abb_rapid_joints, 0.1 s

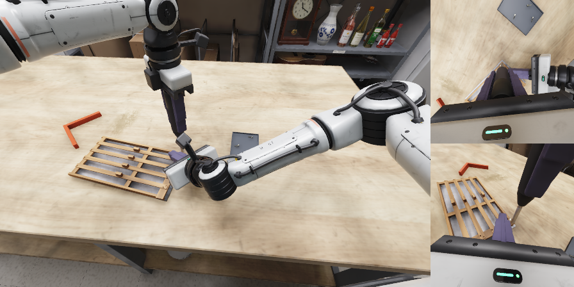R joints 81 19 -115 109 8 -59 -81, 529 53 40, 74 40 -54, 48 -88 0, 0. L joints 103 6 -101 62 106 -87 -8, 547 25 154, 1 0 -100, -88 -47 -1, 36. Torso joints 291. Base. Camera 147 -13 499, 66 -11 -74, -16 -99 0
T_ROB_R: MoveAbsJ [81.3,19.1,-114.6,108.7,7.8,-58.7,-81.3], vmax, fine, tool0;
T_ROB_R: g_MoveTo 0.0;
T_ROB_L: MoveAbsJ [102.7,6.2,-101.3,61.6,105.6,-87.2,-8.2], vmax, fine, tool0;
T_ROB_L: g_MoveTo 36.2;
Set_torso [291.5];
Set_base [0.0,0.0,0.0];

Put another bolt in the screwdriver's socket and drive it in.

T_ROB_R: MoveAbsJ [81.2,19.0,-114.8,108.5,8.1,-58.6,-81.4], vmax, fine, tool0;
T_ROB_R: g_MoveTo 0.4;
T_ROB_L: MoveAbsJ [102.3,6.2,-101.5,61.4,105.6,-87.3,-8.5], vmax, fine, tool0;
T_ROB_L: g_MoveTo 26.4;
